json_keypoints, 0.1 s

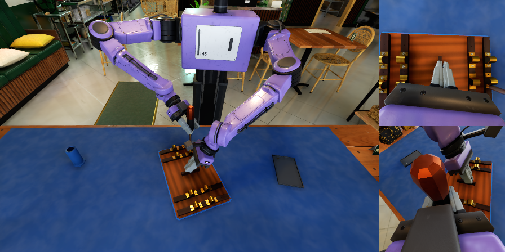R 451 -81 128, 54 65 -53, 77 -64 -1, 35. L 587 -82 38, 13 -49 -86, -97 -25 0, 3. Base. Camera 989 -58 634, -74 -5 -68, -9 100 2
{"right": {"points": [385.7, -159.2, 191.9, 429.4, -63.4, 128.2, 471.7, -98.6, 127.9]}, "left": {"points": [572.0, -23.5, 141.7, 575.9, -85.0, 38.0, 598.6, -79.0, 38.0]}, "base": [0.0, 0.0, 0.000]}

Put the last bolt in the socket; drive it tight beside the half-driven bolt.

{"right": {"points": [386.7, -159.9, 212.0, 433.7, -67.0, 148.0, 469.2, -96.4, 147.9]}, "left": {"points": [572.2, -23.9, 136.8, 574.4, -85.4, 32.9, 600.3, -78.6, 32.9]}, "base": [0.0, 0.1, 0.000]}
